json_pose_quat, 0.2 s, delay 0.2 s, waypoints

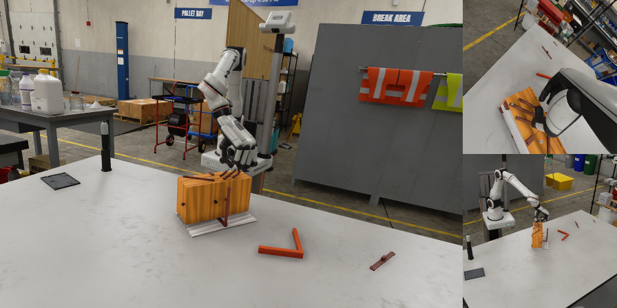R 512 323 175, 2 -12 -99, -12 98 -13, 4, tips 24 48 154, 25 86 157, 9 62 105, -14 57 94, -30 55 84. Base. Camera 1253 781 503, -80 -52 -30, -56 82 10
{"arm": {"position": [0.512, 0.323, 0.175], "rotation": [0.008, -0.061, 0.996, -0.063], "gripper": 0.004, "thumb": [0.024, 0.048, 0.154], "index": [0.025, 0.086, 0.157], "middle": [0.009, 0.062, 0.105], "ring": [-0.014, 0.057, 0.094], "little": [-0.030, 0.055, 0.084]}, "base": [0.000, 0.000, 0.000]}

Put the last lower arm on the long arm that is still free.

{"arm": {"position": [0.512, 0.323, 0.201], "ring": [-0.015, 0.057, 0.094]}, "base": [0.000, 0.000, -0.001]}
